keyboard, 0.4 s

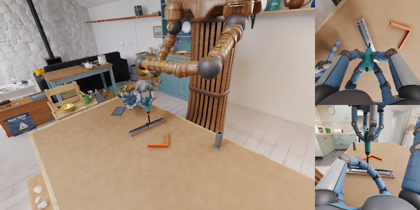R -203 578 1074, 64 0 -77, -54 71 -45, 4, tips 0 -12 163, 146 0 157, 0 12 162, -146 0 158. L -111 509 963, 1 100 7, 82 3 -57, 29, tips 0 25 178, 23 0 179, -1 -23 178, -26 1 177. Base. Camera 737, -4 49 87, 100 7 0

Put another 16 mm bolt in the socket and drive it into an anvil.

R> x1 L> a1 w1 x15
